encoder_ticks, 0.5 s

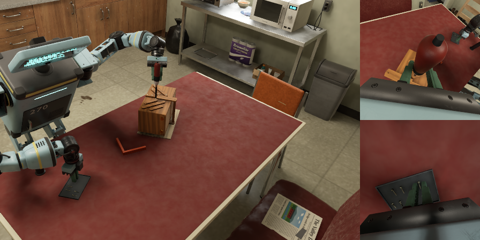R joints 101 28 -85 105 73 -90 47, 467 -93 15, 0 0 -100, -48 88 0, 10. L joints 95 113 -51 104 138 -70 -49, 390 513 322, 53 -50 -69, -69 -73 0, 33. Torso joints 360. Base. Camera 1482 -586 1174, -51 63 -59, 73 68 8
3199,2369,1079,3237,2875,1024,2582,10,3128,3330,1467,3234,3616,1250,1486,33,360,0,0,2048

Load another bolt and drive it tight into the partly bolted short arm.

3198,2369,1078,3236,2874,1025,2582,0,3129,3332,1459,3238,3616,1258,1482,23,360,0,0,2048
